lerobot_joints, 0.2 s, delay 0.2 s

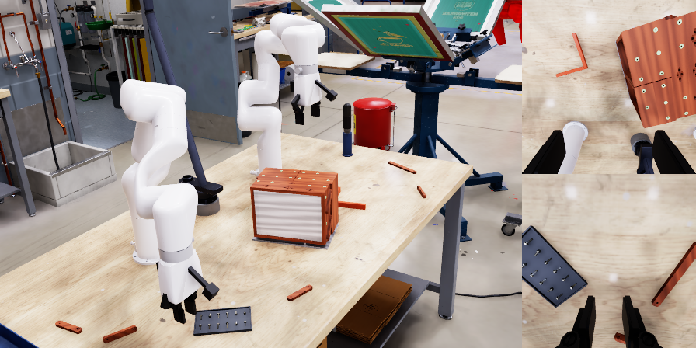R joints 18 21 -54 119 22 51 -49, 479 -597 125, 0 0 -100, 2 -100 0, 30. L joints 64 -30 -25 120 -12 88 -138, 355 163 363, 0 0 -100, 0 -100 0, 89. Camera 1299 -1315 907, -57 73 -39, 80 59 -7
{"right_j1.pos": 18.2, "right_j2.pos": 20.7, "right_j3.pos": -54.0, "right_j4.pos": 118.6, "right_j5.pos": 21.5, "right_j6.pos": 51.0, "right_j7.pos": -49.0, "right_grip.pos": 34, "left_j1.pos": 63.8, "left_j2.pos": -30.0, "left_j3.pos": -24.9, "left_j4.pos": 119.7, "left_j5.pos": -12.2, "left_j6.pos": 87.9, "left_j7.pos": -137.7, "left_grip.pos": 100}

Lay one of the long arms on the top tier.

{"right_j1.pos": 10.0, "right_j2.pos": 31.5, "right_j3.pos": -50.6, "right_j4.pos": 113.1, "right_j5.pos": 31.6, "right_j6.pos": 50.4, "right_j7.pos": -40.7, "right_grip.pos": 34, "left_j1.pos": 63.8, "left_j2.pos": -29.9, "left_j3.pos": -25.0, "left_j4.pos": 119.6, "left_j5.pos": -12.2, "left_j6.pos": 88.0, "left_j7.pos": -137.7, "left_grip.pos": 100}
